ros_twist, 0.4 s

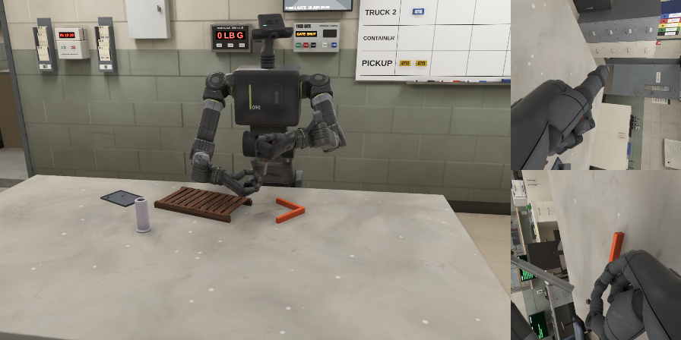R 562 55 123, -30 92 26, 63 40 -67, 0, tips 18 41 105, 20 51 109, 7 44 67, -10 42 60, -22 40 54. L 701 42 309, 0 -94 33, -83 19 53, 0, tips 68 -94 80, 21 -39 70, 5 -32 61, -11 -31 60, -28 -41 71. Base. Camera 1976 270 618, -94 -16 -31, -16 99 -1

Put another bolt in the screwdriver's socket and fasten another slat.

right_twist: {linear: {x: -0.016, y: -0.178, z: -0.028}, angular: {x: -0.62, y: 0.02, z: -0.17}}
right_gripper: {position: 0.000}
right_thumb: {thumb_x: -0.002, thumb_y: -0.002, thumb_z: 0.003}
right_index: {index_x: -0.001, index_y: 0.010, index_z: 0.003}
right_middle: {middle_x: 0.000, middle_y: 0.000, middle_z: 0.010}
right_ring: {ring_x: 0.000, ring_y: -0.001, ring_z: 0.006}
right_little: {little_x: 0.000, little_y: -0.001, little_z: 0.007}
left_twist: {linear: {x: 0.011, y: 0.003, z: 0.008}, angular: {x: 0.01, y: 0.02, z: 0.03}}
left_gripper: {position: 0.000}
left_thumb: {thumb_x: 0.000, thumb_y: 0.000, thumb_z: 0.000}
left_index: {index_x: 0.000, index_y: 0.000, index_z: 0.000}
left_middle: {middle_x: 0.000, middle_y: 0.000, middle_z: 0.000}
left_ring: {ring_x: 0.000, ring_y: 0.000, ring_z: 0.000}
left_little: {little_x: 0.000, little_y: 0.000, little_z: 0.000}
cmd_vel: {linear: {x: 0.000, y: 0.000}, angular: {z: 0.000}}
